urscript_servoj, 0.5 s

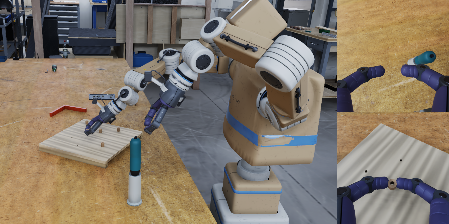R joints 93 17 -108 69 -38 -29 -139, 669 -170 824, 75 5 -66, 7 -100 0, 8, tips 0 -13 130, 0 11 130. L joints 155 49 -116 122 -77 14 -110, 428 322 1057, 53 0 -85, 0 -100 0, 23, tips 0 20 130, 0 -19 131. Torso joints 392. Base. Camera 439 1201 1440, -7 -93 -35, -100 6 5
servoj([1.6233, 0.3044, -1.8810, 1.2052, -0.6682, -0.5091, -2.4257]) # right
rq_move(238) # right
set_thumb([0.000, -0.013, 0.130]) # right
set_index([0.000, 0.011, 0.130]) # right
servoj([2.7087, 0.8591, -2.0320, 2.1296, -1.3490, 0.2474, -1.9193]) # left
rq_move(209) # left
set_thumb([0.000, 0.020, 0.130]) # left
set_index([0.000, -0.019, 0.131]) # left
set_torso([0.392])
set_base([0.000, 0.000, 0.0000])

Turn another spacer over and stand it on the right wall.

servoj([1.5847, 0.1382, -1.9105, 0.9061, -0.5470, -0.3362, -2.5738]) # right
rq_move(255) # right
set_thumb([0.000, -0.011, 0.128]) # right
set_index([0.000, 0.007, 0.128]) # right
servoj([2.7090, 0.8593, -2.0315, 2.1299, -1.3489, 0.2485, -1.9190]) # left
